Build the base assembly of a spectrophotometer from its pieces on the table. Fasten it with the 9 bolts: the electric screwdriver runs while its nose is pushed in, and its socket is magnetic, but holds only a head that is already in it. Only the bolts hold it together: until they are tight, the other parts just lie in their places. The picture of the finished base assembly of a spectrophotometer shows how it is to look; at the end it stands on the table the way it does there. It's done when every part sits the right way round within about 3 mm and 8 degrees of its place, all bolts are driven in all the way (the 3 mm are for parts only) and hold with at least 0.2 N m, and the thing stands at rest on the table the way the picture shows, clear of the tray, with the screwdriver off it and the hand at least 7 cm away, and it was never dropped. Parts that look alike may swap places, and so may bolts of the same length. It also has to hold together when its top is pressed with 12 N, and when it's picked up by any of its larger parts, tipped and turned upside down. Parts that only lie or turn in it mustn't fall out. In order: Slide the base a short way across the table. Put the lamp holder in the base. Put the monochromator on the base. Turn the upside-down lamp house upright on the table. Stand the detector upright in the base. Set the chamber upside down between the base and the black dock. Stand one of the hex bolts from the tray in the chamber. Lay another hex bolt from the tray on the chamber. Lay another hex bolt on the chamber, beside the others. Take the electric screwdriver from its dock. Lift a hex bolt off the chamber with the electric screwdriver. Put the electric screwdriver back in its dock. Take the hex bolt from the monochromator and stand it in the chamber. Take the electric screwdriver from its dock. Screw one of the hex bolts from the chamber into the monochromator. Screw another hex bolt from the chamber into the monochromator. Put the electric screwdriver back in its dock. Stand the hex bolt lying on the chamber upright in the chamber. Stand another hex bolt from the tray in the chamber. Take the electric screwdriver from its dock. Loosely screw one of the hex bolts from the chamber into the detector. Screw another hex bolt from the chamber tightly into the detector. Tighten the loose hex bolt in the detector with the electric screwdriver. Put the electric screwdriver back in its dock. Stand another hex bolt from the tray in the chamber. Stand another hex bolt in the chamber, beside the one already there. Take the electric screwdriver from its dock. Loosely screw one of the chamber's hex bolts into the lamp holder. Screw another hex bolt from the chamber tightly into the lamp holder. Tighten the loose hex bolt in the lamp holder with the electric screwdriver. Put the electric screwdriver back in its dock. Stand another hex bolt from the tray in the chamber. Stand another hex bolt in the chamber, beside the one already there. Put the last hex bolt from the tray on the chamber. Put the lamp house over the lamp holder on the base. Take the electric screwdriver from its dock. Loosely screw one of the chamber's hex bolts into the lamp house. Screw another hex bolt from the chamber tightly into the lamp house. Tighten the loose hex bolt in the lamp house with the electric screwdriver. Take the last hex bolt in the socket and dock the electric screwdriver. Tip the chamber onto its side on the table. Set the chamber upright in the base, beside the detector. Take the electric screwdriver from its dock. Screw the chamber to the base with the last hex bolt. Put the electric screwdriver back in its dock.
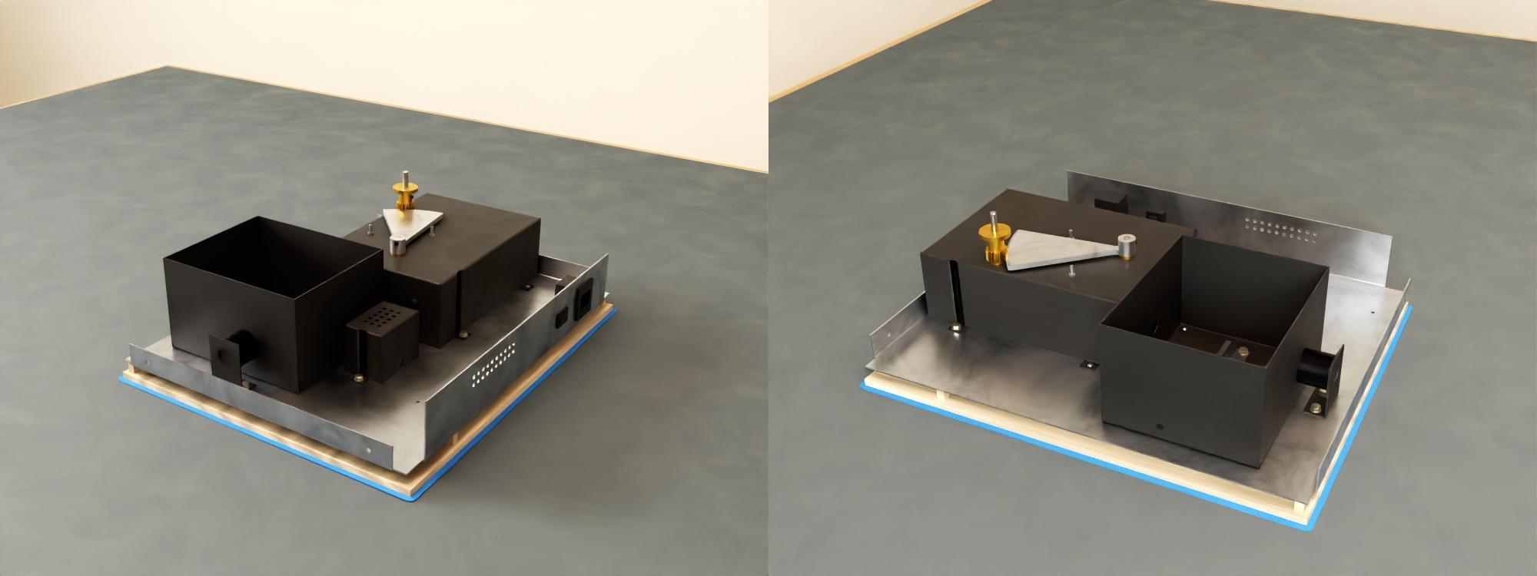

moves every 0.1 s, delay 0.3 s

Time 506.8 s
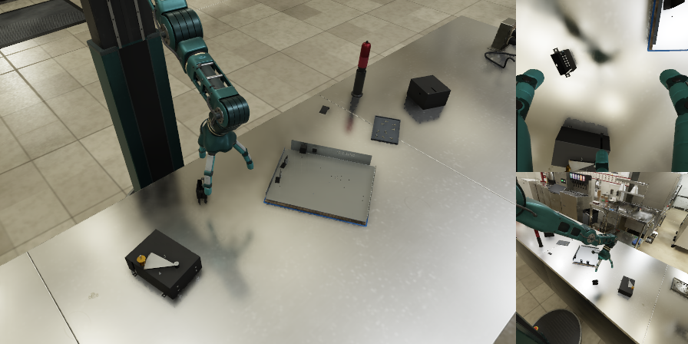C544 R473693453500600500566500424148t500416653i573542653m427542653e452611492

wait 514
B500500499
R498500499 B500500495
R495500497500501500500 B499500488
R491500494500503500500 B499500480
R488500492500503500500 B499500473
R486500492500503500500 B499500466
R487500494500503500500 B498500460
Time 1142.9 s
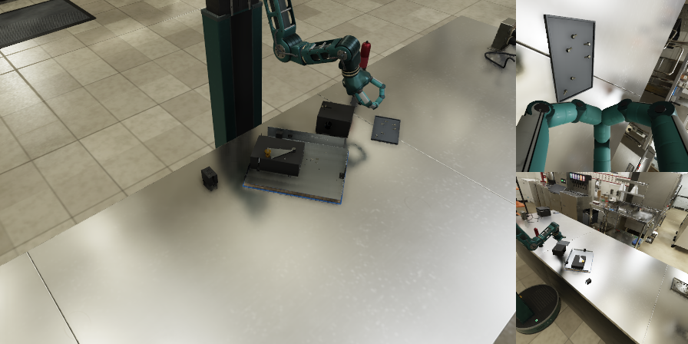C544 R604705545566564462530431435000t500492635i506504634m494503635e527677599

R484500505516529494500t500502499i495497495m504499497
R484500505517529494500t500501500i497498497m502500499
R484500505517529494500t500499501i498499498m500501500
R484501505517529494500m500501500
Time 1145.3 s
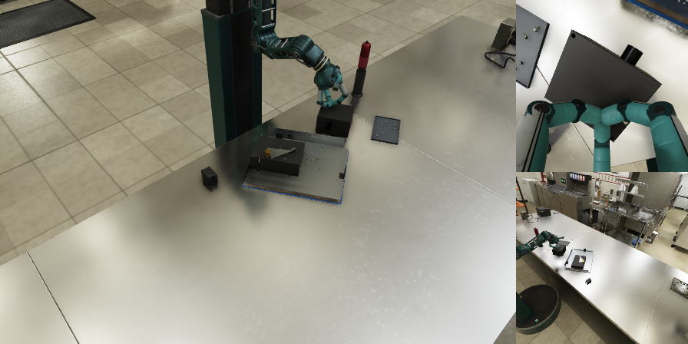C544 R567713557523597492408524532000t500492635i506503635m493504636e506681622

Rm505499496
Rm505499496
Rm505499496
Rm505499496
Rm505499496
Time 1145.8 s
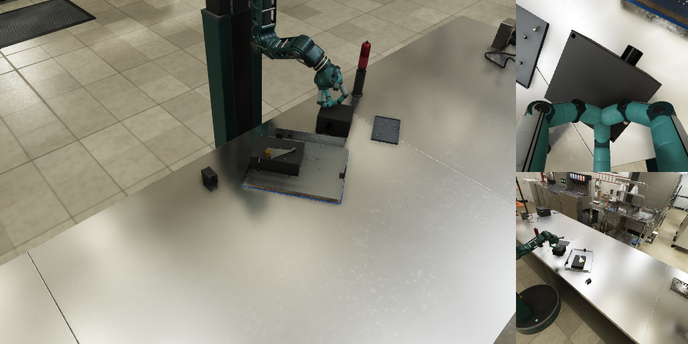C544 R567713557523597492408524532000t500492635i506503635m493504636e506681622

Rm505498496
Rt500500501m505498496
Rm505498496
R502499499501500502500m505498495
R506496496502500505500m505498495
R512495492503499509500m505498495
R516497488504499512500m505498495
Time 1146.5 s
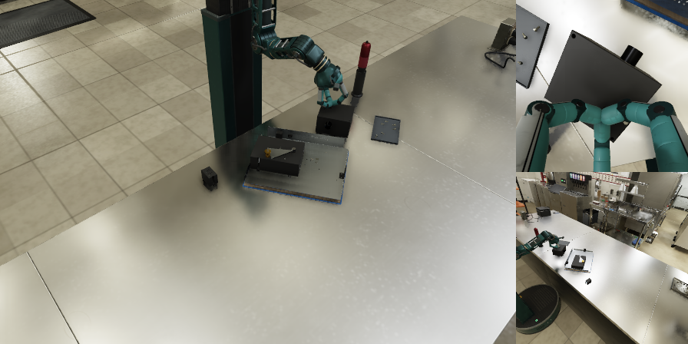C544 R567713557521597493408523532000t500492636i506503635m493504636e507681621

R517500488504500512500m505498495
R514503490503500511500m505498495
R509504495502500507500m505498495
Rt500501500m506498495
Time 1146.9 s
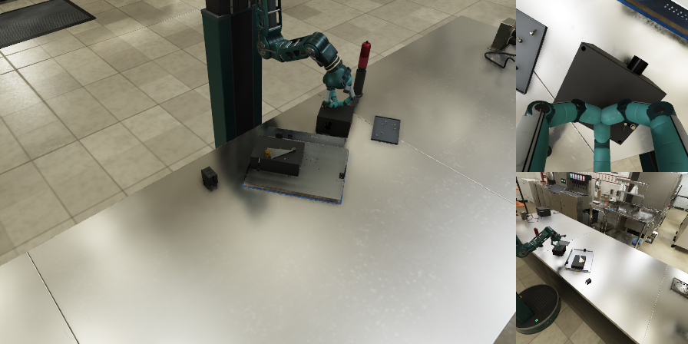C544 R573712553506600498406507532000t500492636i506503635m493504636e516680608

R500500500m506498495
R500500500500500500500m506498495
R500500500m506498495
Rm505498495
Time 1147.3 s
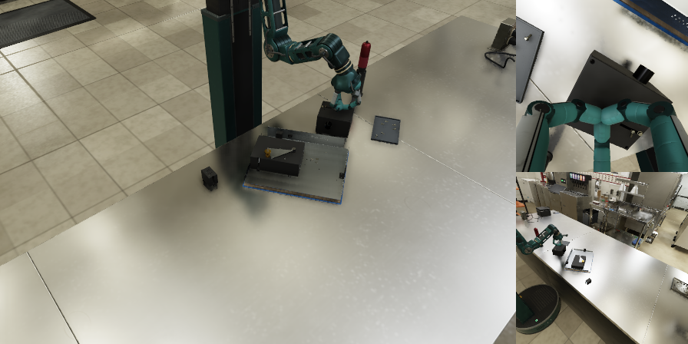C544 R575713551500600500405500532000t500492636i506503635m493504636e519679604

R500500500m505498495
R500503500m505498495
R500506500m506498495
R500507500m506498495
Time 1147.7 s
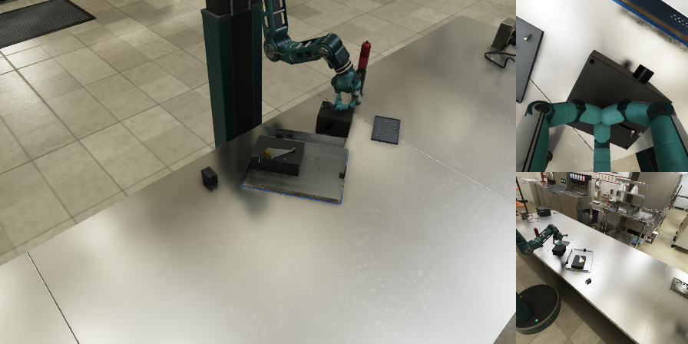C544 R575713551500600500405500532000t500492636i506503635m493504636e519679604

R500506500m506498495
R500505500m505498495
R499505501m505498495
Rm505498495
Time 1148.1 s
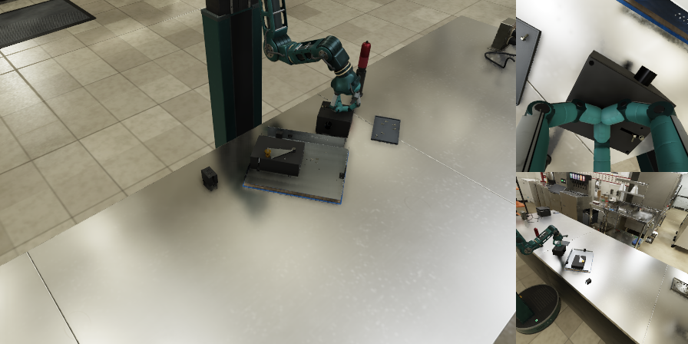C544 R575715551500600500405500532000t500492636i506503635m493504636e519679605

R500501500m505498495
Ri498500499m505498495
Ri498500499m506498495
Rt500502499m506498495
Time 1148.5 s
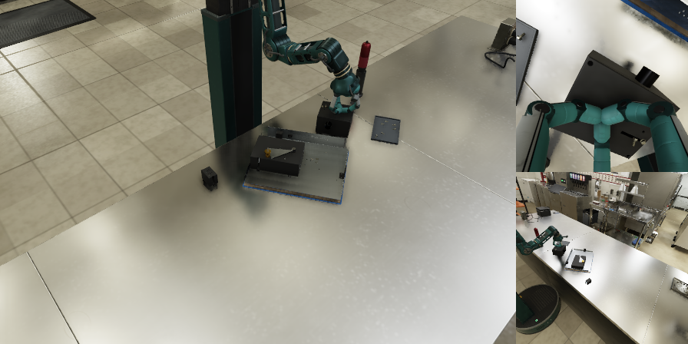C544 R575717552500600500405500532000t500492635i506503635m493504636e519680605

Rm506498495
Rt500501499m506498495
R500501500i498499499m505498495
R500502500m505498495
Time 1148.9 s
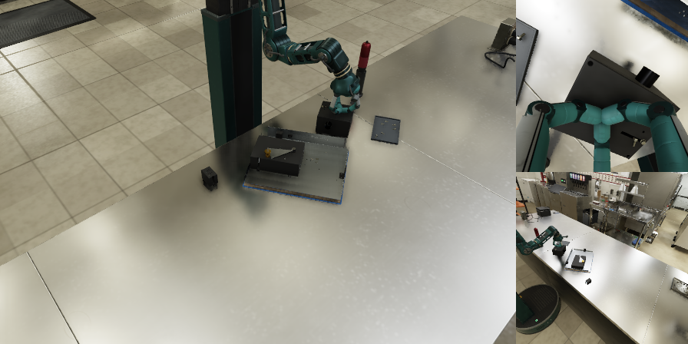C544 R575717551500600500405500532000t500492635i506504635m493504636e519680605

Rt500501500
Rm505498496
Rm505498496
Rm505498496
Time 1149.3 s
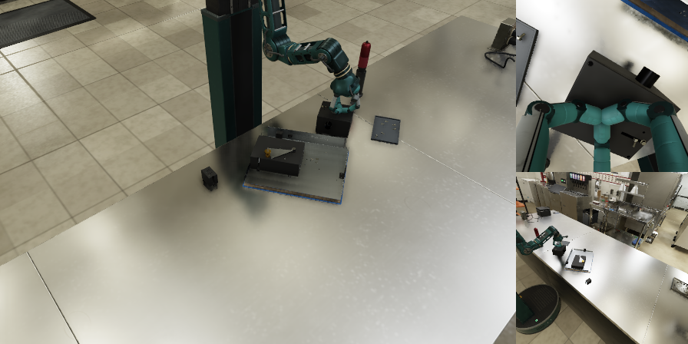C544 R575717551500600500405500532000t500492635i506503635m493504635e518680605

Ri498500499m503498498
Ri498500499
Ri498500499
Rm502499499
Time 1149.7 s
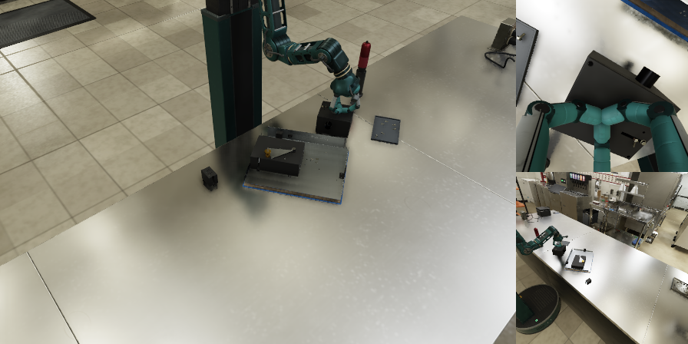C544 R575717551500600500405500532000t500492635i506503635m493504635e519680605

Rt500501500i499500500m501500500
Rt500499500i501500500m499500500
Rt500498500i502501500m498501500
Rt500497500i502501500m497501500
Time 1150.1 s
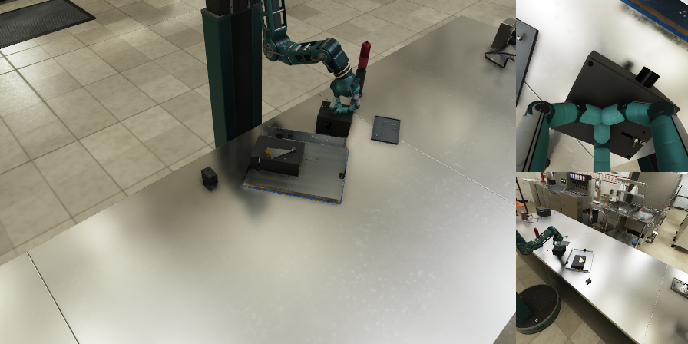C544 R575717551500600500405500532000t500493635i506504635m493504635e519680605

Rt500496500i503502500m497502500
Rt500495501i504503501m495503501
Rt500495501i505503501
R500501500t500496501m496502501
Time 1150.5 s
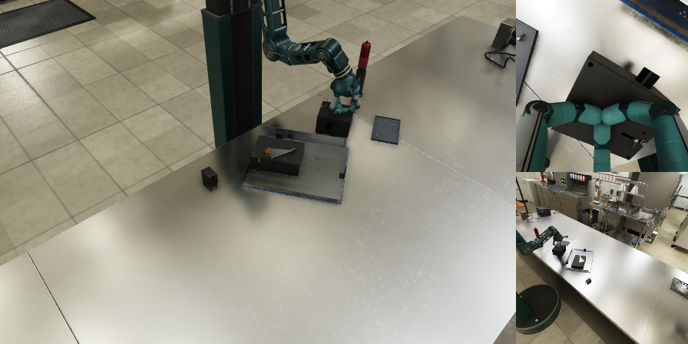C544 R575717551500600500405500532002t500490634i508504634m491505635e519680605

Rt500497501i503502501m497502501
hold
hold
hold
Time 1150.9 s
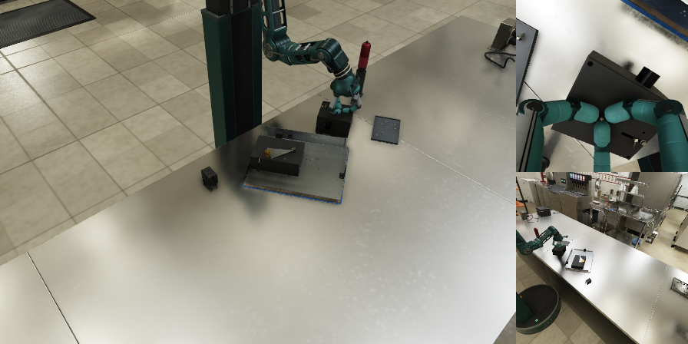C544 R575717551500600500405500532011t500486634i512507634m488507635e518680605

hold
R500500500t500497502i503502502m497502502
R500496500t500500501i499500500m501500500
R500489500t500503499i496498498m504498498
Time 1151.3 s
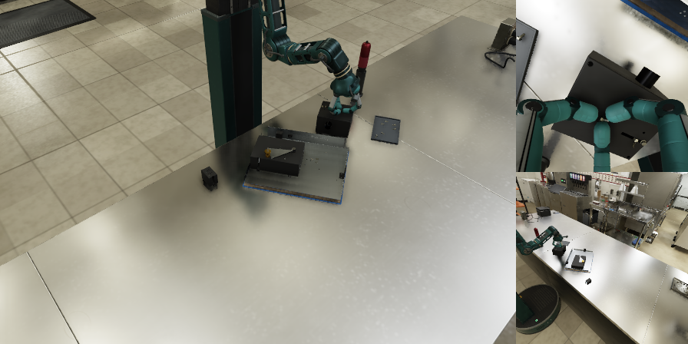C544 R575717551500600500405500532012t500486635i512507635m487507635e518680605

R500481500t500506497i493496495m508496495
R500480500t500499501i501501501m500500501
R500488500
hold
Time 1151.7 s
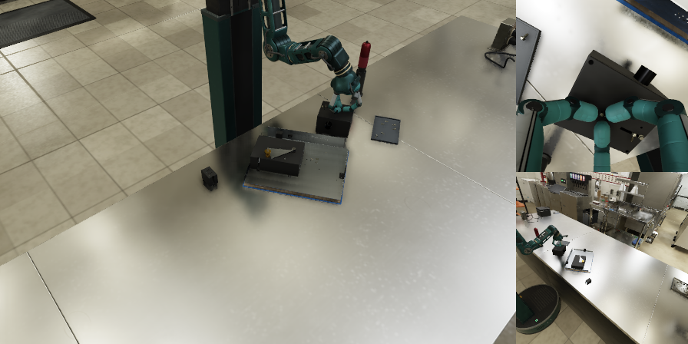C544 R575712551500600500405500532007t500488634i510506633m490506634e519679604

Ri502501502
hold
hold
hold
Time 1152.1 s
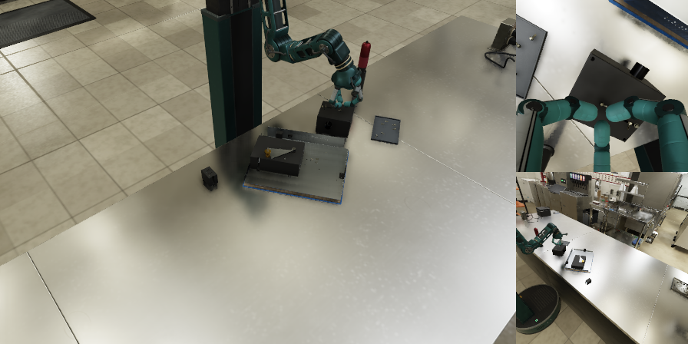C544 R575709551500600500405500532013t500485636i513508636m487507636e520679603

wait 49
Rt500501500i499500500
R500505501500502500500
R501512501500505500500
R501514501500505500500
R500512501
R499510500
R499508500
